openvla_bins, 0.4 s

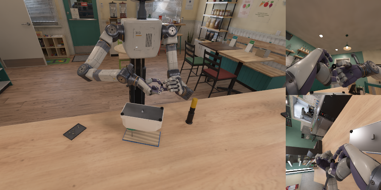R 109 -53 780, 97 -14 20, 22 88 -43, 4, tips 18 32 106, 18 59 108, 7 44 67, -10 42 59, -21 40 53. L 101 -52 774, -97 11 -22, -14 46 88, 19, tips 17 -23 107, 17 -71 108, 6 -43 74, -10 -40 66, -21 -39 59. Base. Camera 687, 2 -84 -55

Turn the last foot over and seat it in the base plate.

128 128 128 128 128 128 5 128 128 128 128 128 128 128 128 128 128 128 128 128 128 128 128 128 128 128 128 128 32 129 125 128 129 132 128 128 128 128 128 128 128 128 128 128 128 128 128
